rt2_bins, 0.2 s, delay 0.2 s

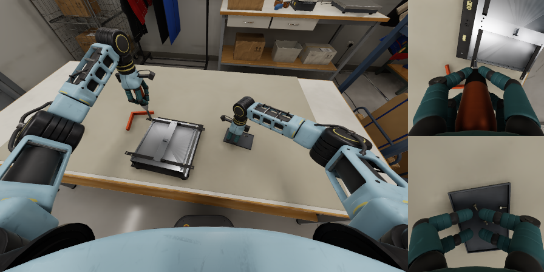R 531 -161 11, 0 0 -100, 87 -49 0, 8, tips 19 -12 109, 19 12 109, -19 12 109, -19 -12 109. L 587 267 216, -2 -2 -100, -100 0 2, 8, tips 21 11 129, 19 -13 130, -19 -3 129, -19 6 130. Base. Head 0 55. Camera 128 1 612, 57 0 -82, 0 -100 0

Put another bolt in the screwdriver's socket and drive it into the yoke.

0 128 128 122 128 128 128 237 128 128 128 128 128 128 128 128 128 128 128 128 112 115 142 128 128 128 255 128 128 128 128 128 128 128 128 128 128 128 128 128 128 128 128 128
